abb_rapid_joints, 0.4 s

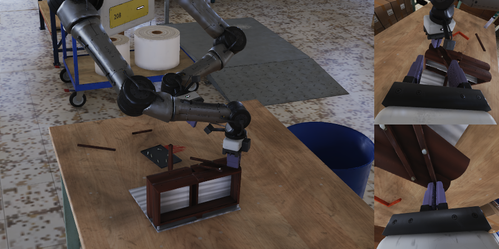R joints 48 10 -71 61 49 -78 37, 553 -49 180, 0 0 -100, -20 98 0, 5. L joints 46 23 -109 113 -32 -83 -81, 393 -4 274, 90 -25 -36, -27 -96 0, 54. Torso joints 583. Base. Camera 1321 -1507 1174, -49 74 -46, 83 56 2
T_ROB_R: MoveAbsJ [48.0,9.6,-70.9,60.7,48.7,-78.5,37.0], vmax, fine, tool0;
T_ROB_R: g_MoveTo 4.6;
T_ROB_L: MoveAbsJ [45.9,22.5,-108.6,112.9,-32.2,-83.3,-80.7], vmax, fine, tool0;
T_ROB_L: g_MoveTo 54.2;
Set_torso [582.9];
Set_base [0.0,0.0,0.0];

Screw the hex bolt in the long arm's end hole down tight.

T_ROB_R: MoveAbsJ [43.4,7.7,-61.1,60.9,40.6,-82.3,87.4], vmax, fine, tool0;
T_ROB_R: g_MoveTo 0.0;
T_ROB_L: MoveAbsJ [45.9,22.5,-108.6,113.0,-32.2,-83.3,-80.7], vmax, fine, tool0;
